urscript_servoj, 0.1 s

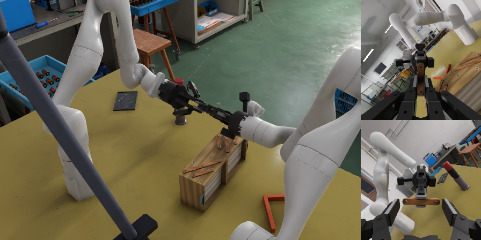R joints -1 53 -24 118 -98 68 -53, 420 84 246, -4 100 -2, 71 2 -70, 82. L joints -19 50 -5 121 -73 89 35, 419 123 245, 1 -100 0, -71 0 -71, 12. Camera -348 -544 945, 57 56 -60, 68 -73 -4
servoj([-0.0234, 0.9317, -0.4229, 2.0543, -1.7123, 1.1916, -0.9197]) # right
rq_move(10) # right
servoj([-0.3363, 0.8751, -0.0797, 2.1101, -1.2816, 1.5556, 0.6177]) # left
rq_move(221) # left

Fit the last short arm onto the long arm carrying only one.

servoj([-0.0188, 0.9318, -0.4247, 2.0519, -1.7192, 1.1883, -0.9185]) # right
rq_move(13) # right
rq_move(231) # left
